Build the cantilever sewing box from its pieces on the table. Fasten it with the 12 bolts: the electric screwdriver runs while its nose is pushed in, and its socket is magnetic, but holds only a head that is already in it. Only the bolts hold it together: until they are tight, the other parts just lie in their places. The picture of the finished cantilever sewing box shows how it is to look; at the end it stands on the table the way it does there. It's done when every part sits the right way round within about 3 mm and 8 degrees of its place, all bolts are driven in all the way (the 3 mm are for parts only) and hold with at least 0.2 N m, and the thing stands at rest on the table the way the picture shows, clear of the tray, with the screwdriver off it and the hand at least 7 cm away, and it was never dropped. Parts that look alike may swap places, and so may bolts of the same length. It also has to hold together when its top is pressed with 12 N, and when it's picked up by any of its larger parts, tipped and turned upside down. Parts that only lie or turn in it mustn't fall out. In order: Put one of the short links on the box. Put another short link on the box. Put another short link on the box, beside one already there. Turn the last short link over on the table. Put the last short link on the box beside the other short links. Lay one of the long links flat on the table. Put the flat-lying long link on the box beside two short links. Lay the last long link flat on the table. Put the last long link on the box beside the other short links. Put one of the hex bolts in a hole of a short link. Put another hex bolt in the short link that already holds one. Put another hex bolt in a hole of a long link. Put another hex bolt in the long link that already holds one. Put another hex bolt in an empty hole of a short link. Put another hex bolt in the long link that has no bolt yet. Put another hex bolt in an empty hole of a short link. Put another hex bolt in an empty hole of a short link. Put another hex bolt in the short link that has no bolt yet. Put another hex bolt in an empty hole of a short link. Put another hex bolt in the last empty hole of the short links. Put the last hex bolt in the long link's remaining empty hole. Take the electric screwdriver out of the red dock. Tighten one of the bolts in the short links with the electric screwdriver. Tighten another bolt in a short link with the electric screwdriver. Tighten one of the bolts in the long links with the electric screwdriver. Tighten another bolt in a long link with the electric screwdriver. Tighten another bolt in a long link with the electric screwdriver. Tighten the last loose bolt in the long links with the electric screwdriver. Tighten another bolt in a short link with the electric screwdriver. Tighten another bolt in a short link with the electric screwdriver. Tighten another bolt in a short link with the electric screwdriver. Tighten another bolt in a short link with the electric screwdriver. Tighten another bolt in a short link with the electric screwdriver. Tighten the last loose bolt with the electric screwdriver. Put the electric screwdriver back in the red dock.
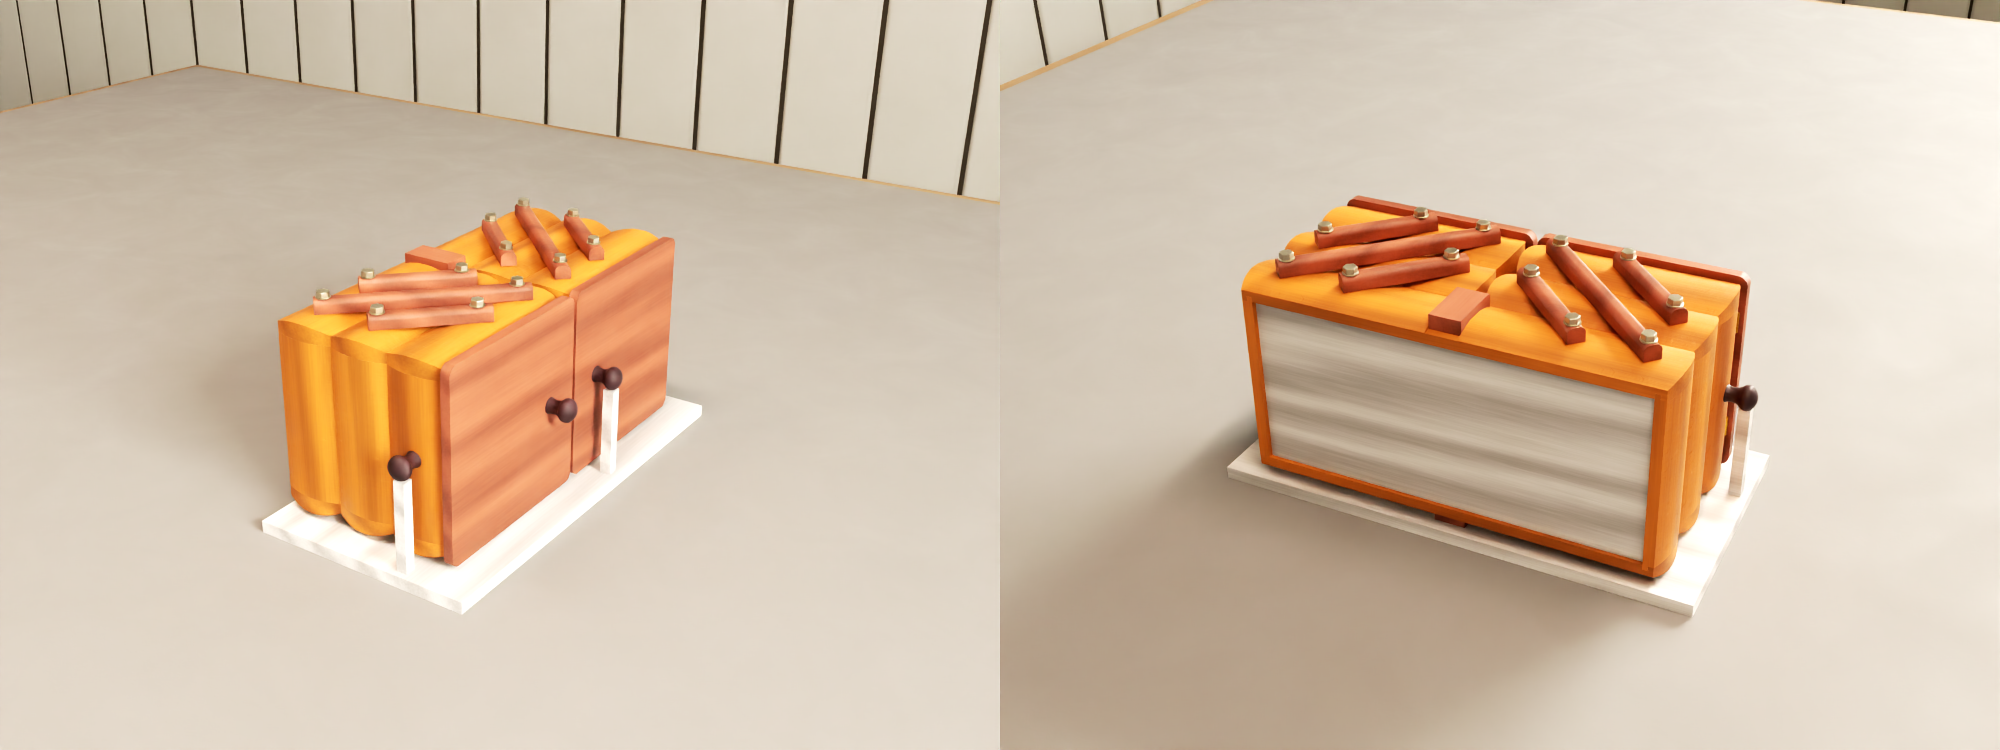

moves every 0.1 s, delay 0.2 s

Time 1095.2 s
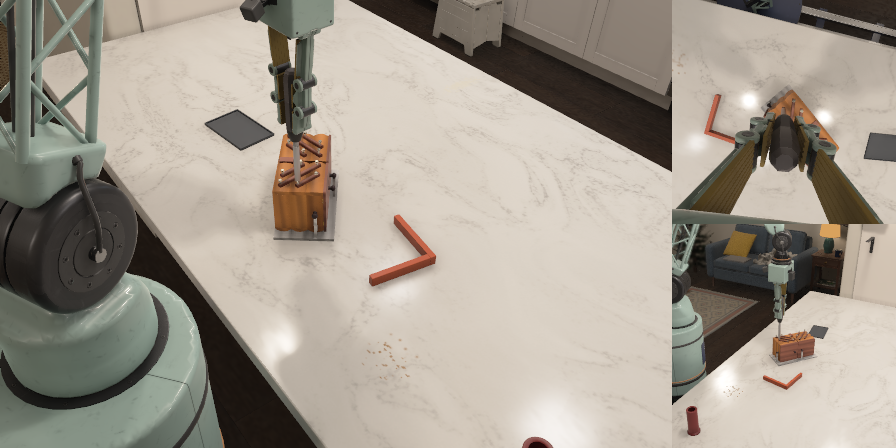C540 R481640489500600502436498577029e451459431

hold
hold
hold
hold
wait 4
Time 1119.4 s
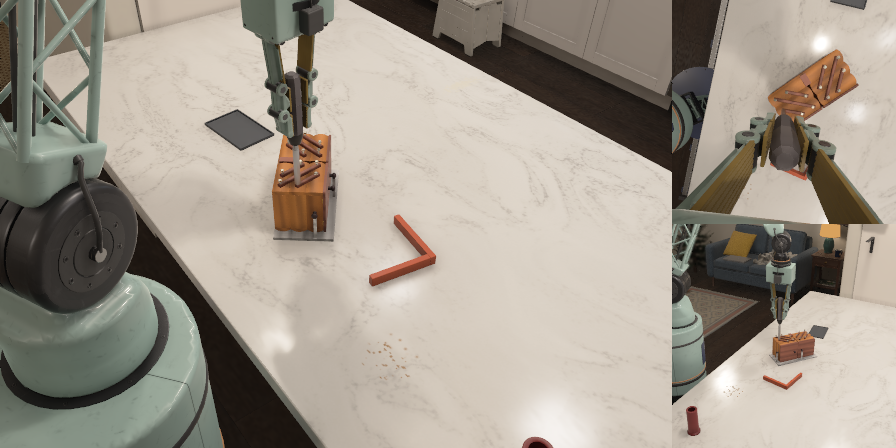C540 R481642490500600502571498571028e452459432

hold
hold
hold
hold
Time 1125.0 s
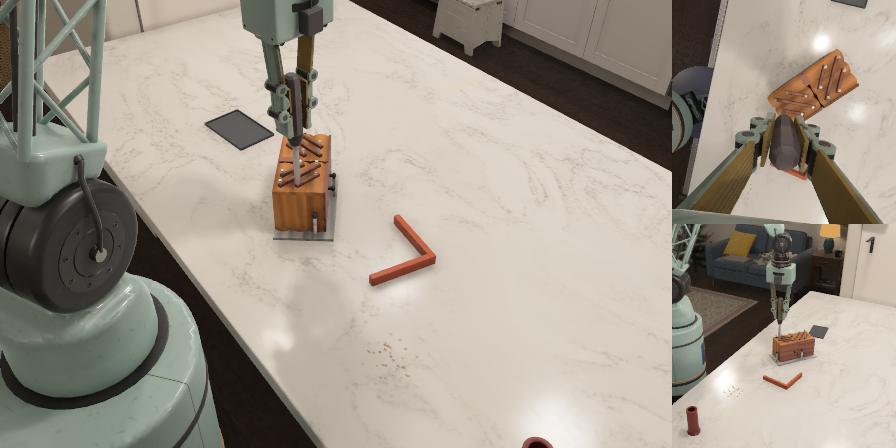C540 R481643490501600502571498571028e452459433

hold
hold
hold
hold
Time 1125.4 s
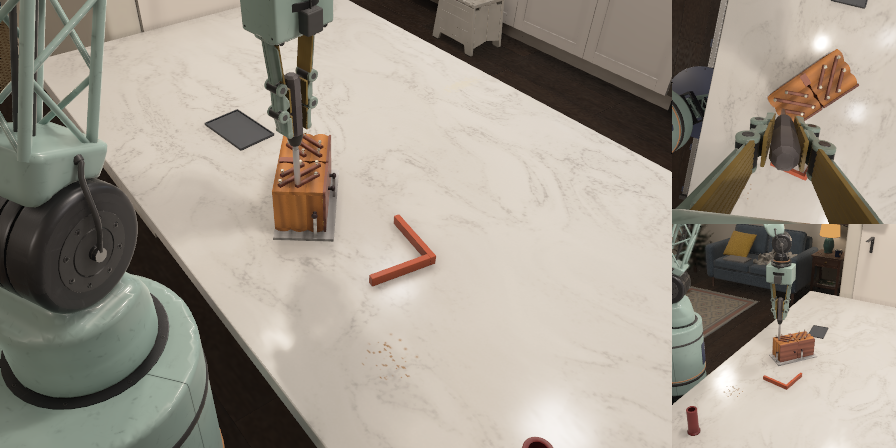C540 R481643490501600502571498571028e452459433

hold
hold
hold
hold
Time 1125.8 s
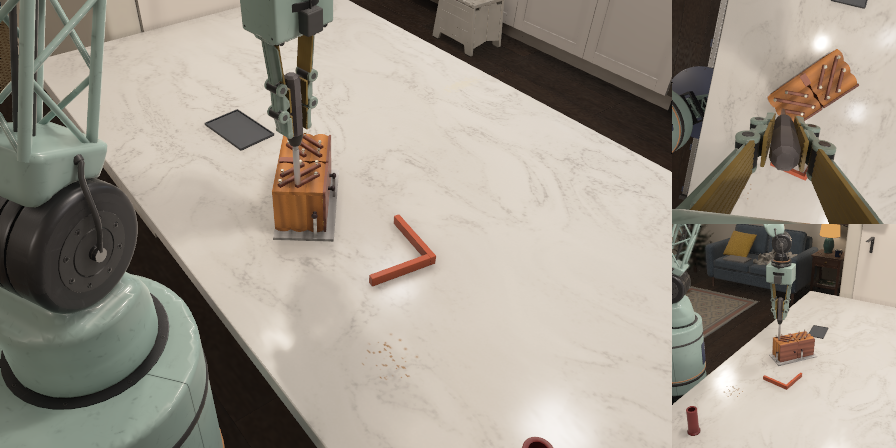C540 R481643490501600502571498571028e452459433

hold
hold
hold
hold
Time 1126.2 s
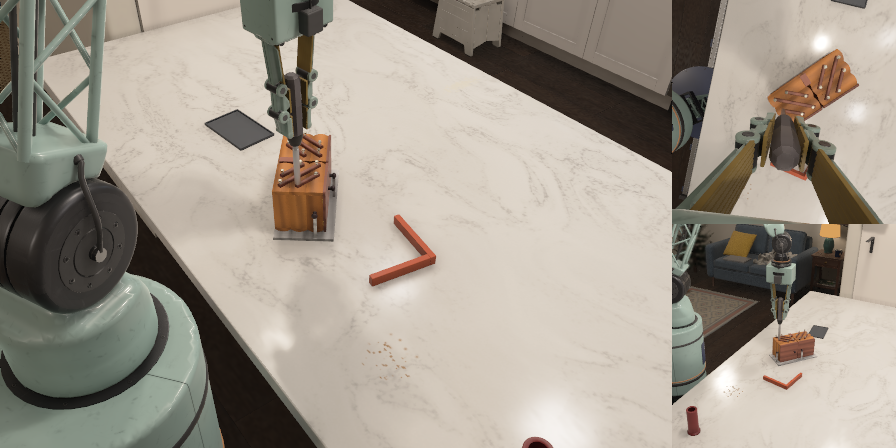C540 R481643490501600502571498571028e452459433

hold
hold
hold
hold
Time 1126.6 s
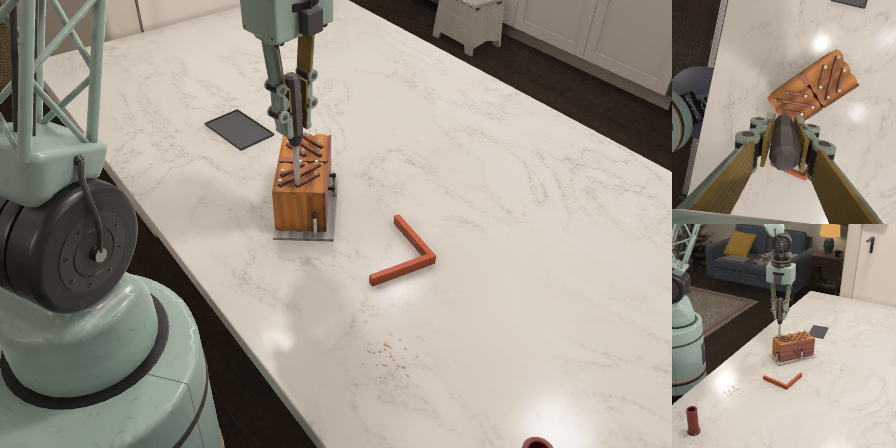C540 R481643490501600502571498571028e452459433

hold
hold
hold
hold
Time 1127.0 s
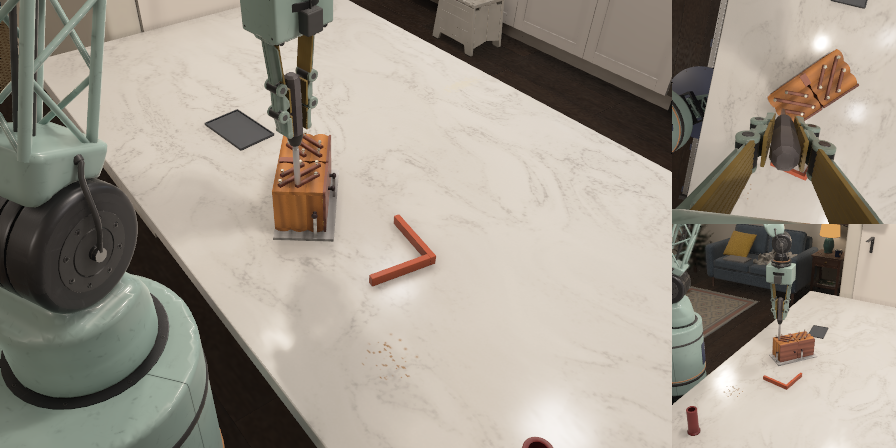C540 R481643490501600502571498571028e452459433

hold
hold
hold
hold
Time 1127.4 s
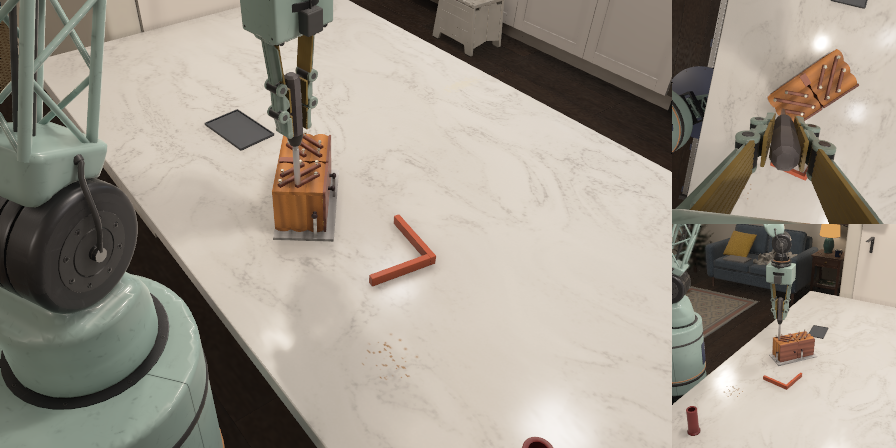C540 R481643490501600502571498571028e452459433

hold
hold
hold
hold
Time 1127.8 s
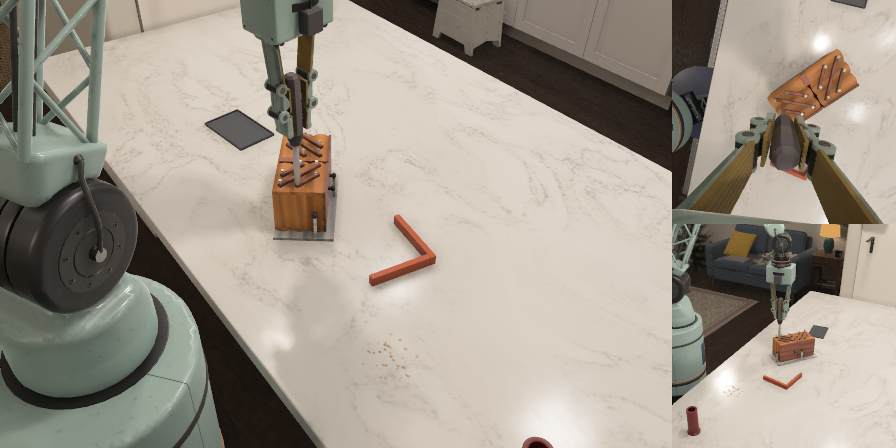C540 R481643490501600502571498571028e452459433

hold
hold
hold
hold
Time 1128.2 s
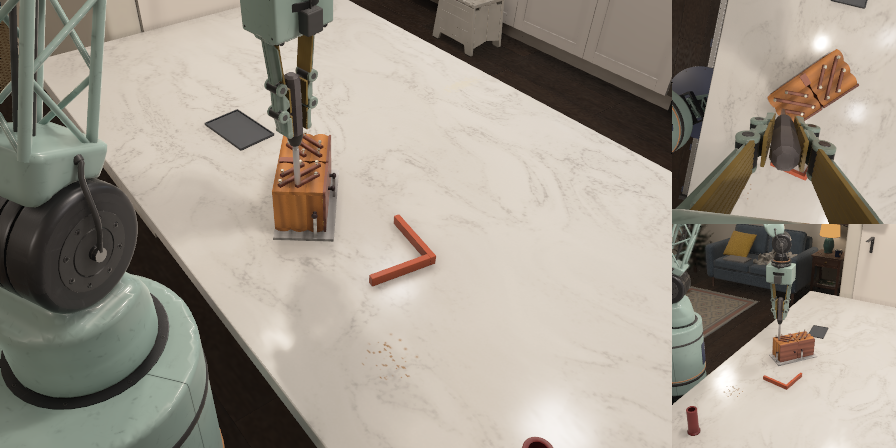C540 R481643490501600502571498571028e452459433

hold
hold
hold
hold
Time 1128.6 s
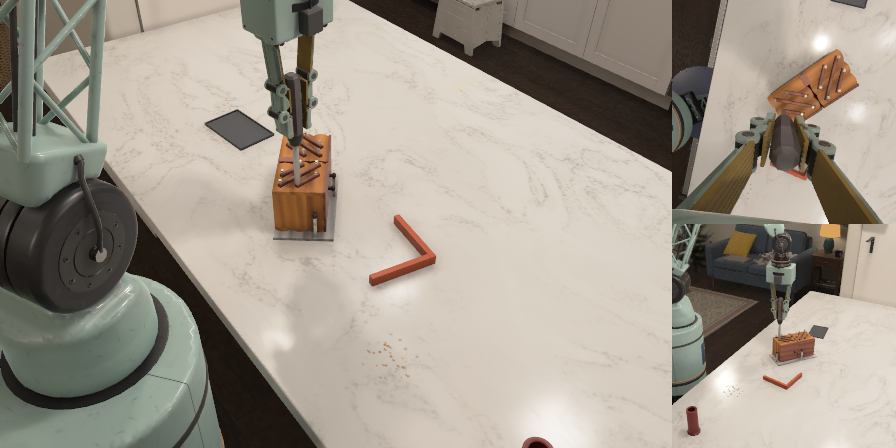C540 R481643490501600502571498571028e452459433

hold
hold
hold
hold
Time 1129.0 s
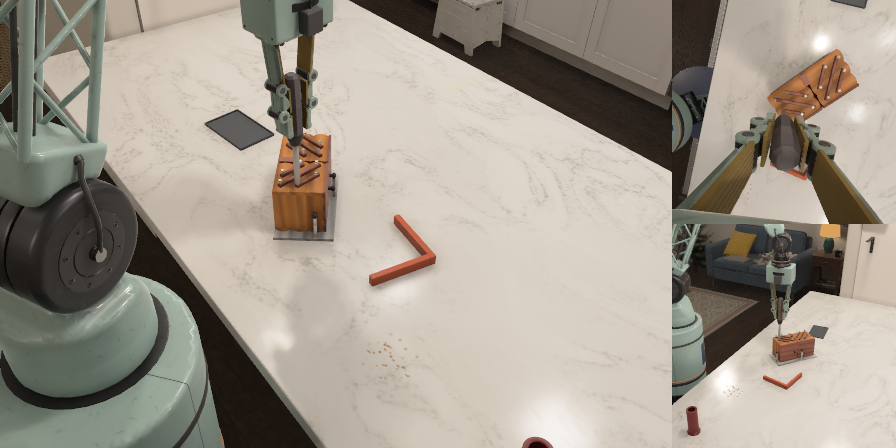C540 R481643490501600502571498571028e452459433

hold
hold
hold
hold
